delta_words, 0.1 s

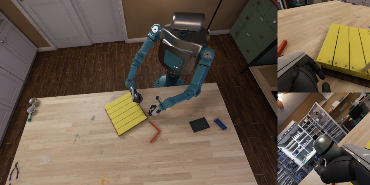R -15 953 406, 89 2 -45, -45 2 -89, 0, tips 35 64 103, 20 37 69, 6 37 68. L 36 1091 381, -46 75 48, 40 -31 86, 3, tips 18 -34 106, 18 -60 108, 7 -43 74. Base. Camera 1157, -5 89 45, 100 6 0

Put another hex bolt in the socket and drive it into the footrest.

R down 6 tipright 1t499501499i502508488m500510489 L right 36 up 2 near 16 tipnear 3 ccw 1 tipright 3 open 1t500500500i500500500m500500499
